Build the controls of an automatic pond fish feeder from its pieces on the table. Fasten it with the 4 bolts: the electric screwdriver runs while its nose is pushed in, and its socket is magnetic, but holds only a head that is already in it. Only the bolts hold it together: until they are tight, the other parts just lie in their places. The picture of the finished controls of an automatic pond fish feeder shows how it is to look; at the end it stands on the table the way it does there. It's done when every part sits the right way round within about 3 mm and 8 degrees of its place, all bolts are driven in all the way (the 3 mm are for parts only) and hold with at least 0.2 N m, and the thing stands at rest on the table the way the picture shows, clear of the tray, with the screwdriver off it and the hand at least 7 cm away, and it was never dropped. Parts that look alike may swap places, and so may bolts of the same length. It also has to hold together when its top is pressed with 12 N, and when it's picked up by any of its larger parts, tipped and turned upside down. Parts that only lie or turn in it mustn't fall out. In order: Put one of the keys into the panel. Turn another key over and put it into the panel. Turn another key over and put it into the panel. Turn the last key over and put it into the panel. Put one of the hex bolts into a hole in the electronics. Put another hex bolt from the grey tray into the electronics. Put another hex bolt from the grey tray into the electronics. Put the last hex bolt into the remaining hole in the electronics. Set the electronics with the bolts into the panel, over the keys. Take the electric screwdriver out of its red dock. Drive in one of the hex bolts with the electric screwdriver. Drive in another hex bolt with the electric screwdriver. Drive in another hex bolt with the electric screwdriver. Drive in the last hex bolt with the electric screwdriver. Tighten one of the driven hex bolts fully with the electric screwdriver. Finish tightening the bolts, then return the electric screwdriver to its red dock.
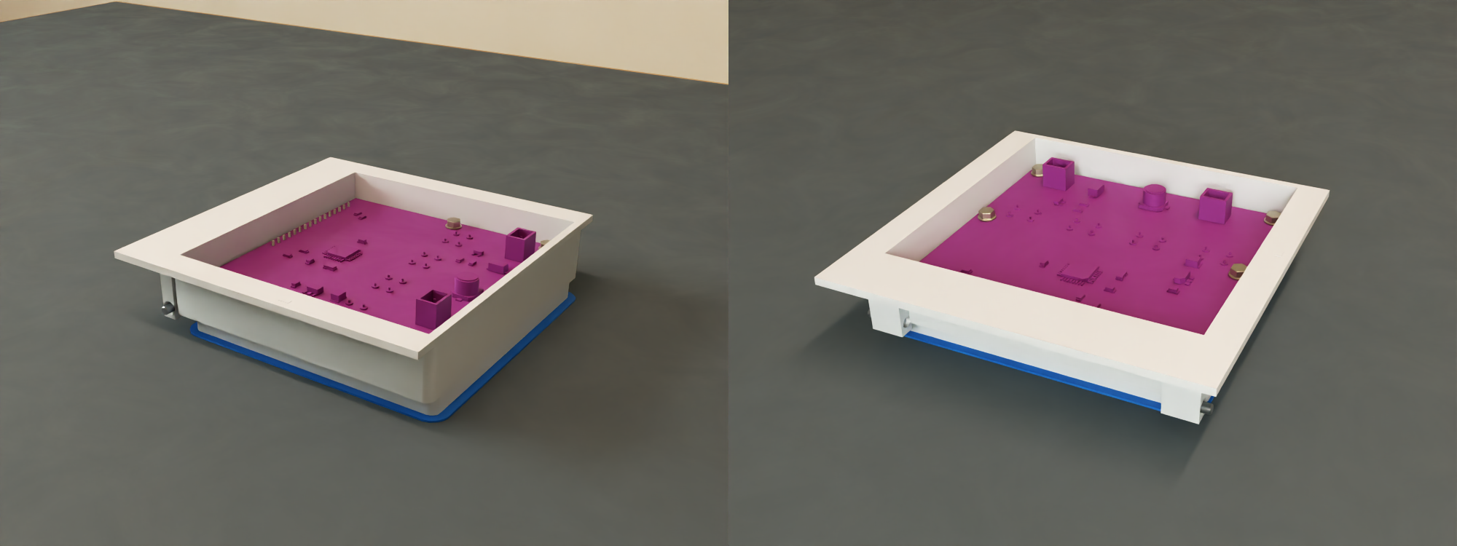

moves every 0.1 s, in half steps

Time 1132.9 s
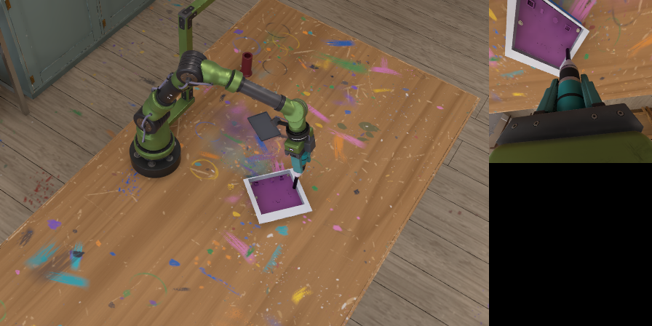C554 R566872520521597487553500585040e482790537

hold
R500508500
hold
R500508500
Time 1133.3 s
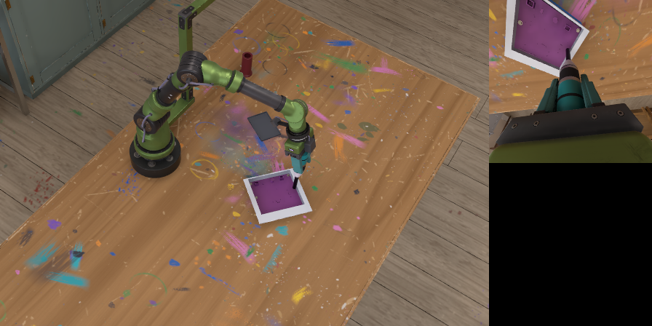C554 R566873520521597487553500585040e482790537

R500510500
hold
hold
R500508502
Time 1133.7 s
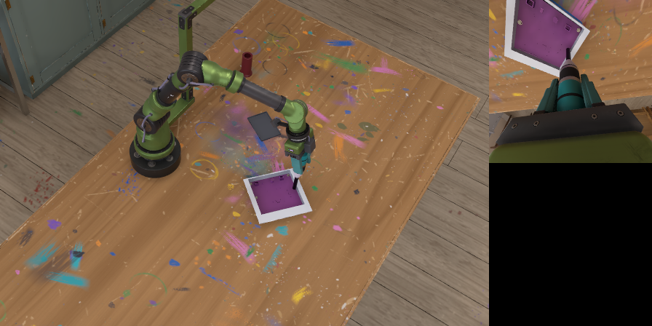C554 R567873520521597486553500585040e482790537

R500510500
hold
R498508500
hold
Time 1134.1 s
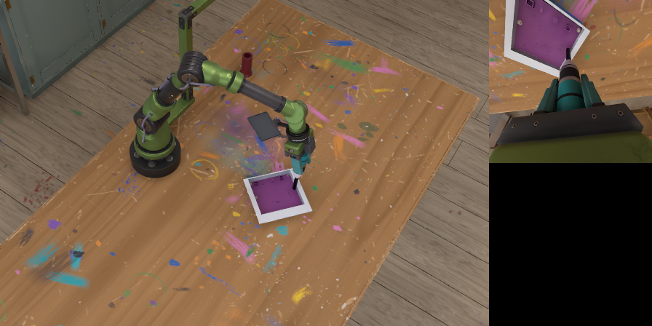C554 R566874520521597487553500585040e482790537

R500510502
hold
hold
hold
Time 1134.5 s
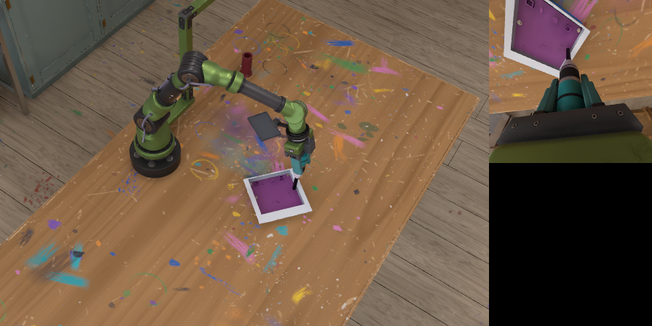C554 R566874520521597486553500585040e482790537

R498510500
hold
R498510500
hold
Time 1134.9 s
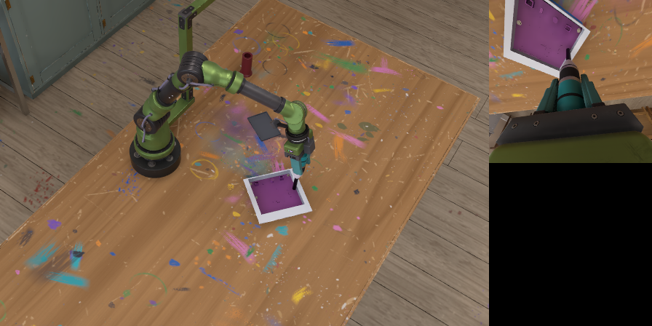C554 R566874520521597487553500585040e482790537

R500510500
hold
hold
hold
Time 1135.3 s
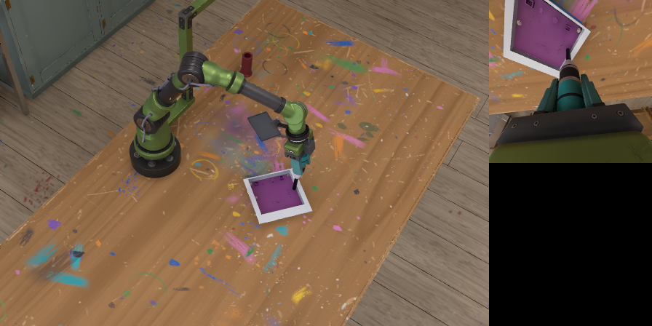C554 R566875520521597487553500585040e482791537

hold
hold
hold
hold
